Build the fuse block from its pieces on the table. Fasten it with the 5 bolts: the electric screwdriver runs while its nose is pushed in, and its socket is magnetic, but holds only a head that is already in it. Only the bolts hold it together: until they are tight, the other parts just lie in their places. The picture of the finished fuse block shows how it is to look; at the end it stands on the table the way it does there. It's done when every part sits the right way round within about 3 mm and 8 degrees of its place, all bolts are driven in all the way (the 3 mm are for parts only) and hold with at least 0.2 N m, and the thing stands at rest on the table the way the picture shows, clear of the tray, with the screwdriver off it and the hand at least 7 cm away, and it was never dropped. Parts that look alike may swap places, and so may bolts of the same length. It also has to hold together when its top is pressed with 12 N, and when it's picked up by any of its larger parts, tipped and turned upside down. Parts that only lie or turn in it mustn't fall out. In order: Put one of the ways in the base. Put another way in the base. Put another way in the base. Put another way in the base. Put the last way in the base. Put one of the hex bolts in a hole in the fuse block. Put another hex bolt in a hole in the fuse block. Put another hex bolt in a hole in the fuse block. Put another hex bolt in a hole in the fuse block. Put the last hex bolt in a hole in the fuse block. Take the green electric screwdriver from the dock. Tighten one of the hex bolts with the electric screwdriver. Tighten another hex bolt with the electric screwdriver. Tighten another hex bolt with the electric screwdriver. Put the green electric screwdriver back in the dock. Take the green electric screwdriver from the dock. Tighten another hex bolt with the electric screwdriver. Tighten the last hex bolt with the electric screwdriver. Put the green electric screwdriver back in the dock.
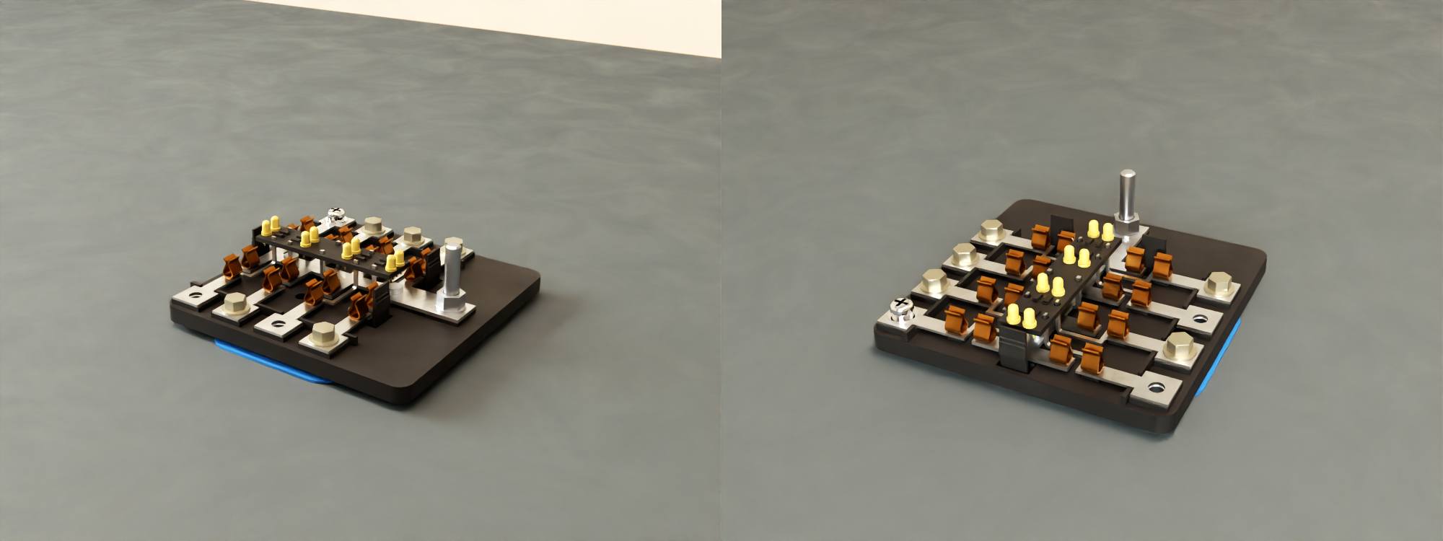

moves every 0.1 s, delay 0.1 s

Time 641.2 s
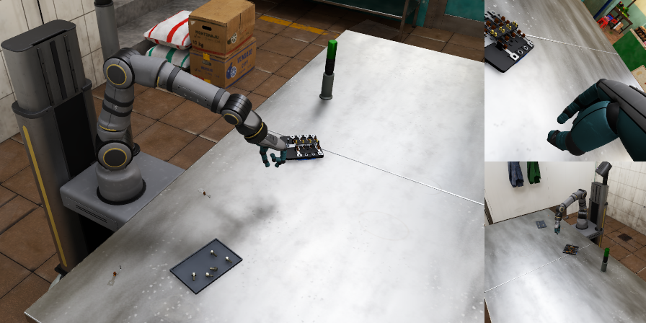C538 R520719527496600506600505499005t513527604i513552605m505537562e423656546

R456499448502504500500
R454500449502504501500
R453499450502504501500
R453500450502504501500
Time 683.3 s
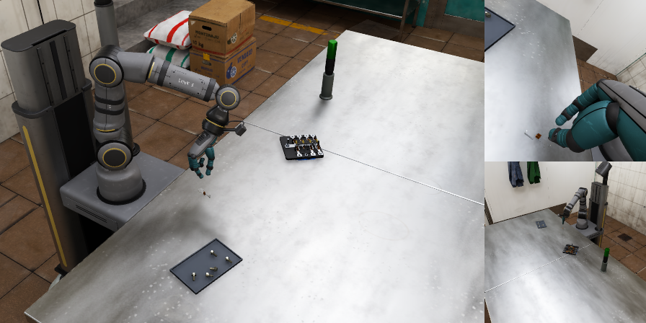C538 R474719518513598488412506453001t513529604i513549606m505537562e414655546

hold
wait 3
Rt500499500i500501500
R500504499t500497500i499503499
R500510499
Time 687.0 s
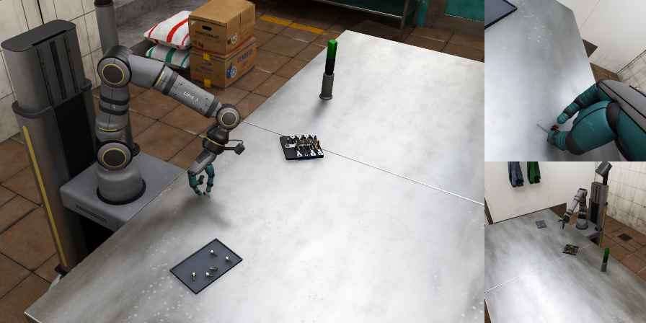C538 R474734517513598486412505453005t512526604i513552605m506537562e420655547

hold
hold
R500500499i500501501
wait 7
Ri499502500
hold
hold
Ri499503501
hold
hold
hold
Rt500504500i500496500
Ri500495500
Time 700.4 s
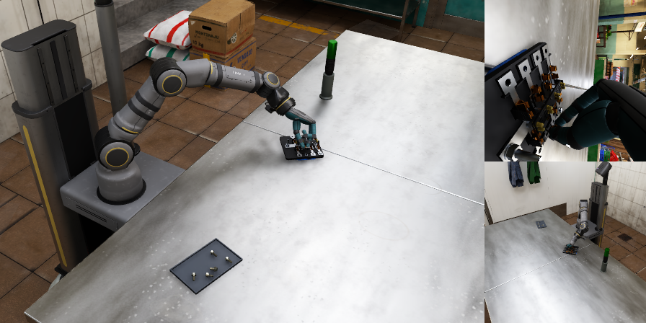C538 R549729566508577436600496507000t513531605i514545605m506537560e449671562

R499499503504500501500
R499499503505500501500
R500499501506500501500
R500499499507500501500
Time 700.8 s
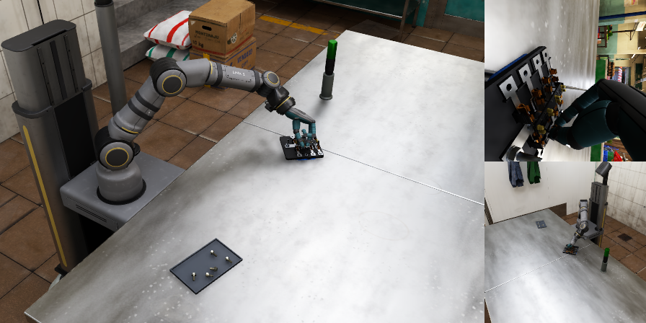C538 R549729568507579439600497507000t513531605i514545605m506537560e448670562

R500500498510500501500
R500500497514500501500
R500501496517500502500
R500501495520500503500
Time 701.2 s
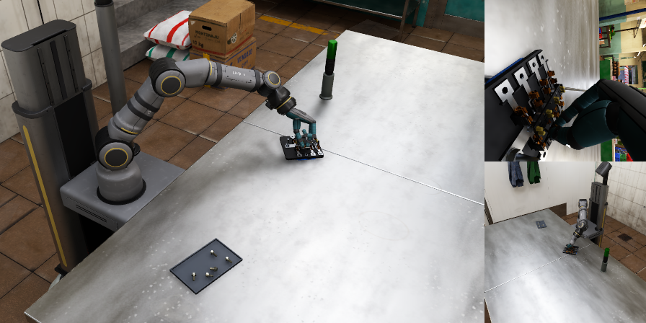C538 R549729568506585447600497507000t513531605i514545605m506537560e448670560

R500501495521500503500
R501501494522500503500
R501501494521500502500
R500501494519500502500
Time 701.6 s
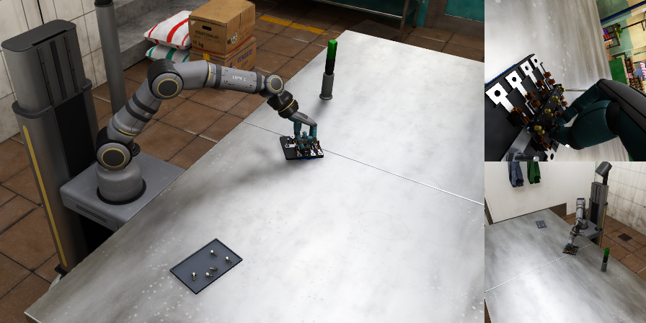C538 R549730567503595470600499506000t513531605i514545605m506537560e448668552

R500501495516500502500
R500501496514500502500
R500501497511500501500
hold
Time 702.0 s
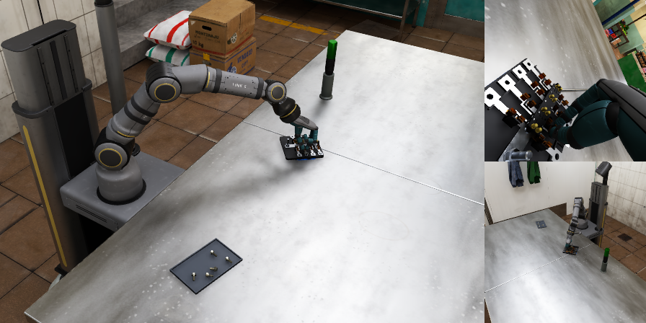C538 R549731566500599486600500506000t513532605i514545605m506537560e447668548

R500500498504500500500
hold
hold
hold
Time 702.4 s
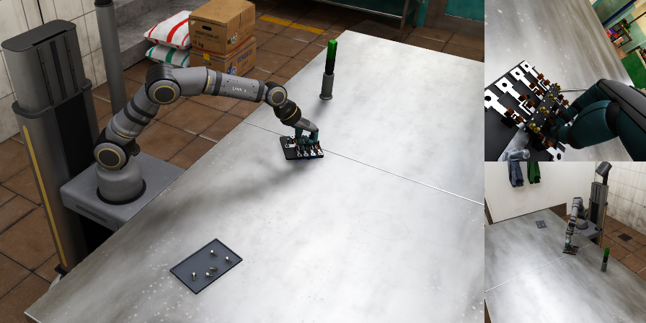C538 R549731566500600493600500506000t513532604i514544605m506537560e448668546

Ri500499500
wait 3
Ri500499500
hold
hold
Rt500502500
Ri500498500
hold
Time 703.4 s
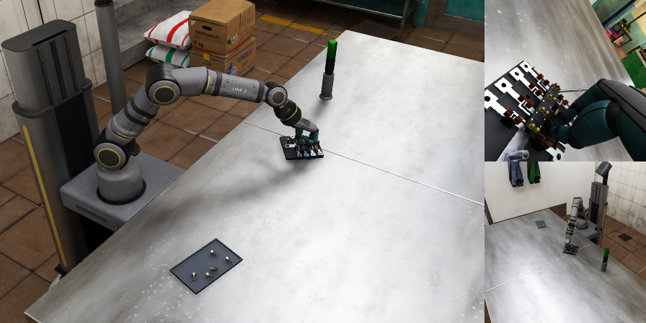C538 R549731566500600493600500506000t513533604i514543605m506537560e448668546

Rt500502499
Rt500502499i501498499
Rt500503499
Ri500499500
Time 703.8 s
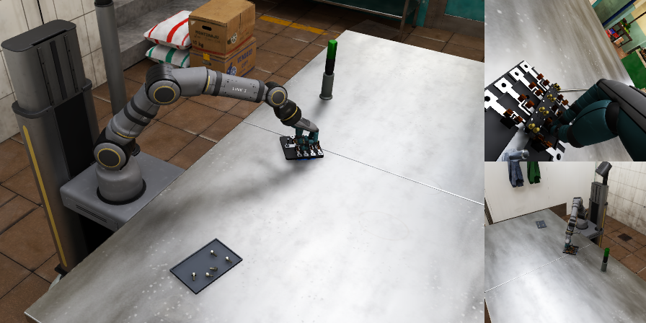C538 R549731566500600493600500506000t513534604i515541605m506537560e448668546

hold
hold
hold
hold
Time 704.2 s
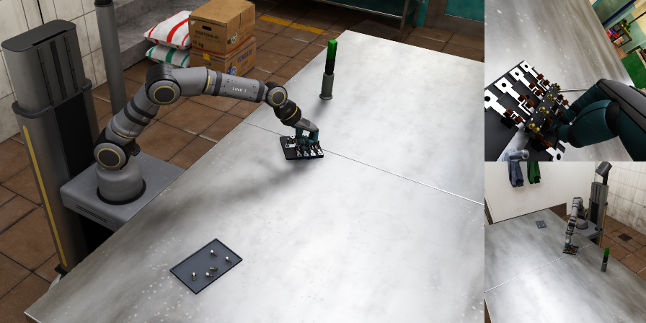C538 R549731566500600493600500506000t513534604i514542605m506537560e448668546

Ri500498499
hold
hold
hold
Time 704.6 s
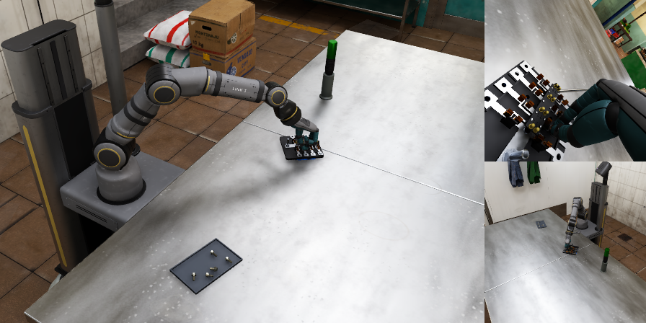C538 R549731566500600493600500506000t513534604i514542605m506537560e448668546

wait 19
Rt500501500i500499500
Rt500499500i500501500
Ri500501500
Rt500498500i500502500
Rt500497500i499504500
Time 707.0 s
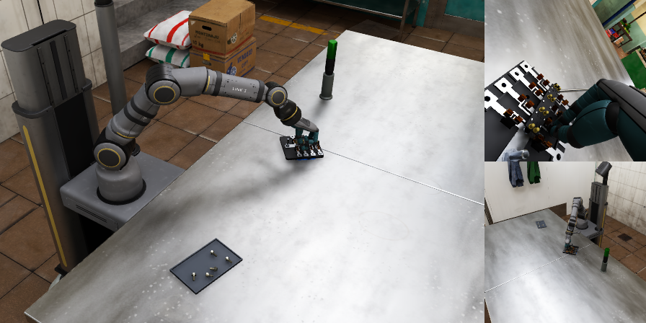C538 R549731566500600493600500506000t513533604i514541605m506537560e448668546

Rt500497500i499506500
Rt500498500
Rt500499500i499505499
Rm500500501
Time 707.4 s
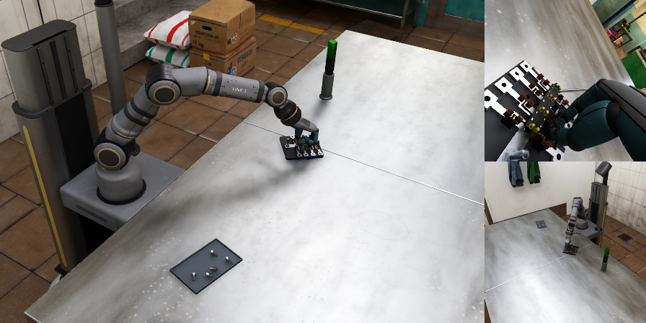C538 R549731566500600493600500506000t513530604i514546605m506537560e448668546

Ri500502500
Ri500502501m500500502
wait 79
R499496499
R499489499
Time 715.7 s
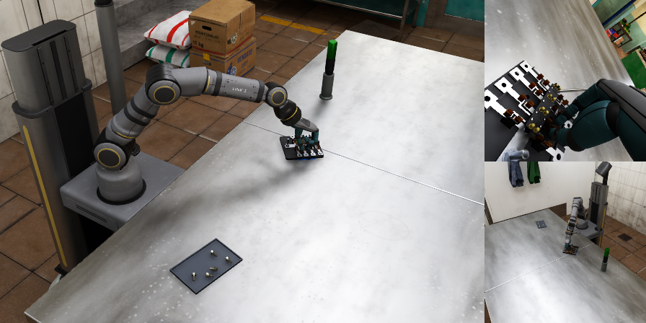C538 R549731566500600493600500506000t513530604i514549605m506537562e448668546

R499478499
R499467498
R494466488501506500500t500494500i499505500
R485474472501516500500t500493500i499506500
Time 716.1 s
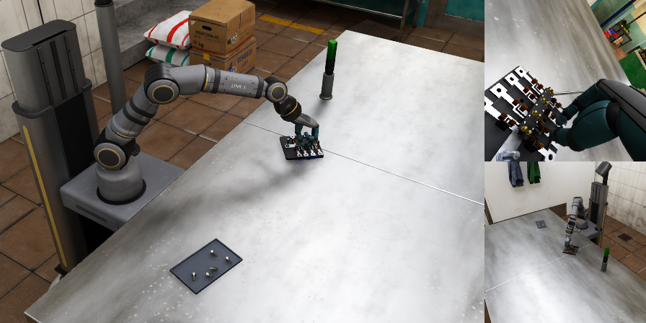C538 R549724566500600493600500506000t513530604i514549605m506537562e446666546

R476485456502526500500
R470494445503532500500
R468498440503535500500
R468500439503536500500
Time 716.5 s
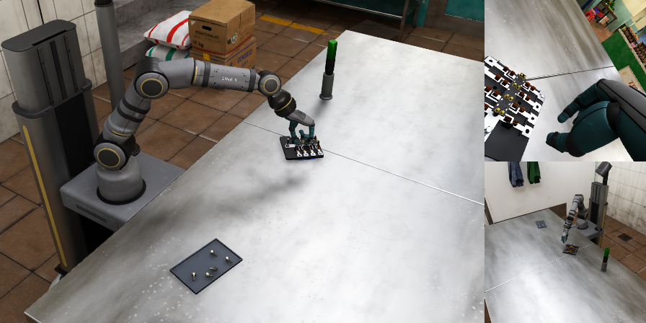C538 R543719555499600495599500484009t513524604i513555605m506537562e439662546

R468500439502536500500
R467500440502536500500
R467499439502536499500
R467499439502537499500
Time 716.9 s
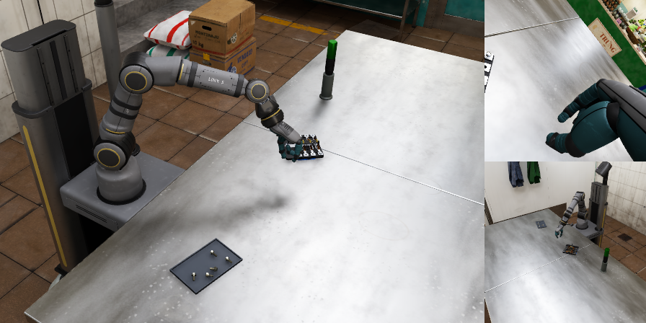C538 R533719535498600499584501446010t513523604i513555605m506537562e431659546

R467500438502537498500
R468501439502536498500
R467500439502536498500
R467500440502536498500
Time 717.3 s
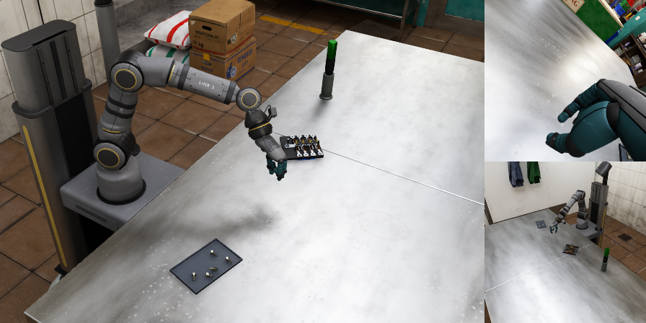C538 R521719513501600503552502414010t513523604i513555605m506537562e427657544

R466500440501536498500
R466501439501536498500
R466502439500536498500
R467504440500536498500
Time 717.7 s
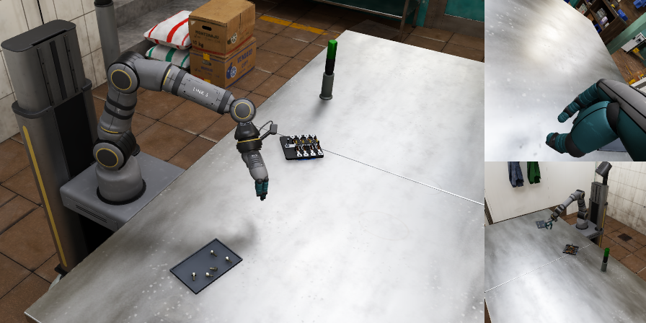C538 R511719496505600504519503402010t513523604i513555605m506537562e427657542

R468507441500536497500
R468511442500535497500
R469512443499534497500
R471512446499532498500
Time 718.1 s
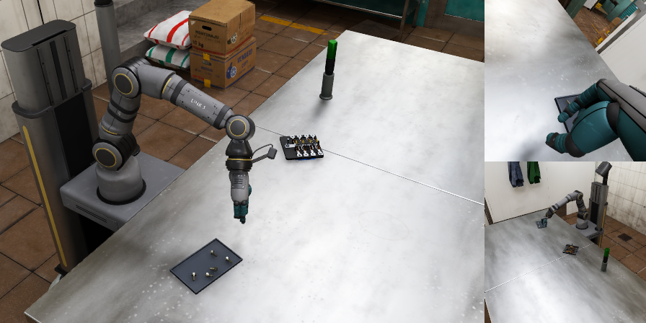C538 R499722474509600501473504404010t513523604i513555605m506537562e433660537

R476512454499528498500
R481513464500522499500
R487513476500515499500
R492513487
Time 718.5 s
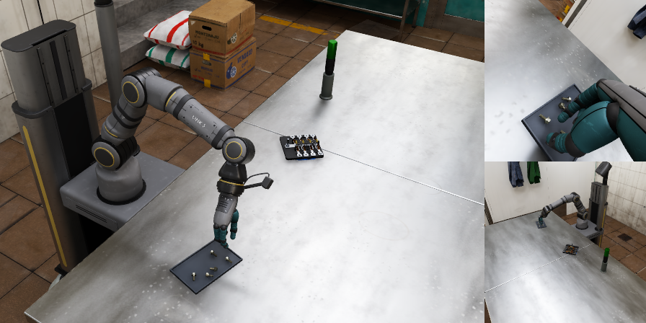C538 R492726460511599498448504415010t513523604i513555605m506537562e438663533

R496510494
R499506498
hold
R500501500
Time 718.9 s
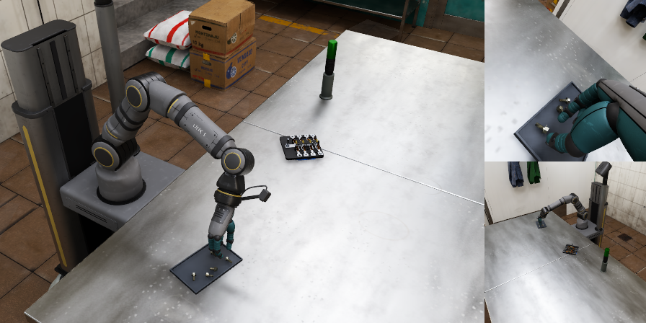C538 R490729457511599497442504419010t513523604i513555605m506537562e440665531

hold
hold
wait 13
R502501500500501500500
R503503500
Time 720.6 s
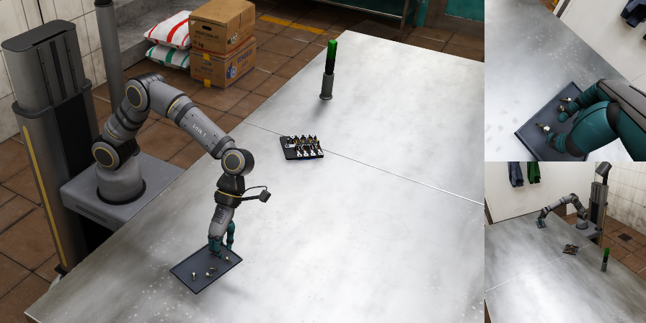C538 R490730457511599497442504419010t513523604i513555605m506537562e440665531

R505505500
R504506501
R503506501
R502506500
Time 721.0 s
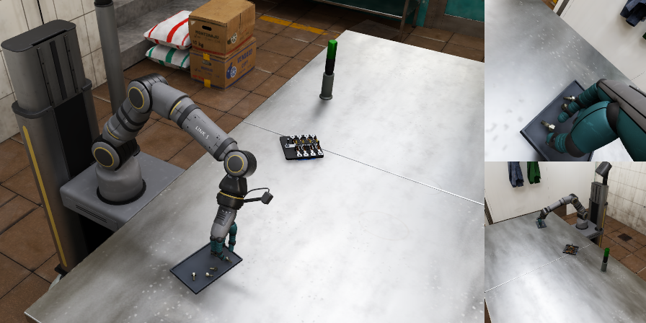C538 R492731457511599497441504419010t513523604i513555605m506537562e441665531

R501506500
R501506499
hold
R501501500
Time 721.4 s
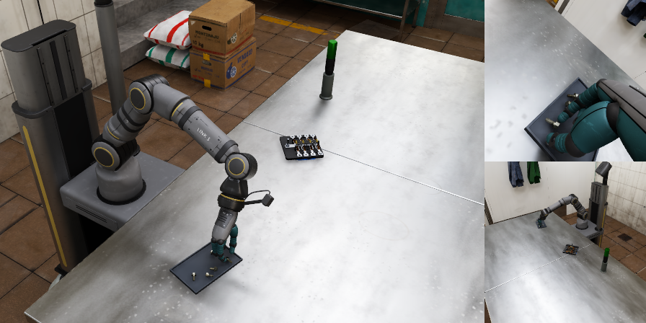C538 R492733457511599497441504419010t513523604i513555605m506537562e442666531

R501499501
R501498502
R502497502
R502497501500501500500
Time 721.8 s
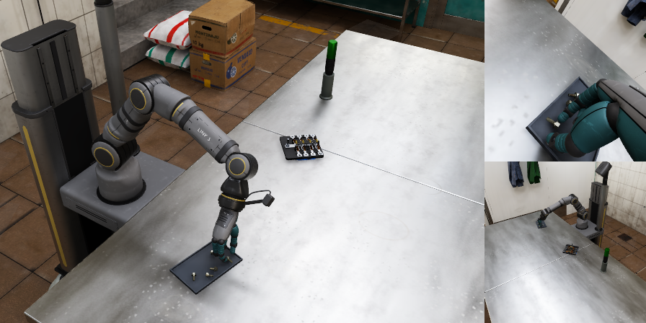C538 R493733458511599497441504419010t513523604i513555605m506537562e442666531

R501498500500504500500
R498500498500507500500
R496501497500509500500
R496502497500509500500
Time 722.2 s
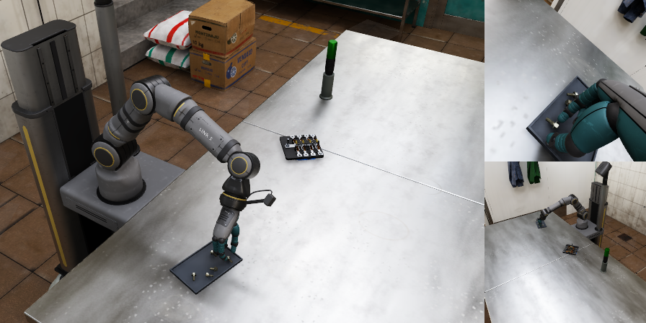C538 R493733458511599496437504423010t513523604i513555605m506537562e443667531

R497502498
R498503499
R499504499
R500503499500501500500
